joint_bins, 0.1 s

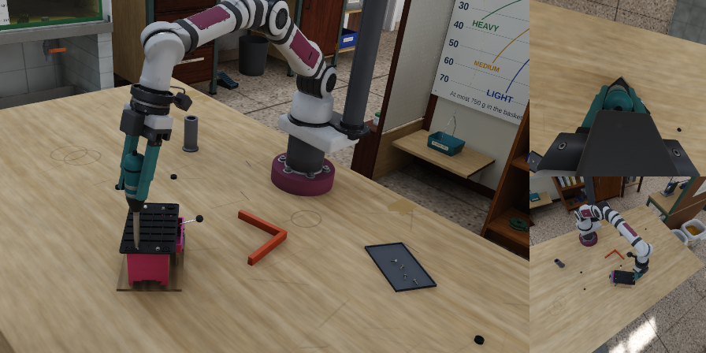R joints -11 47 51 -23 78 -18, 577 105 227, 27 3 -96, 13 -99 1, 36. Camera 973 785 699, -63 -60 -49, -72 68 9

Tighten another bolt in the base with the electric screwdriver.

128 128 128 128 128 128 1
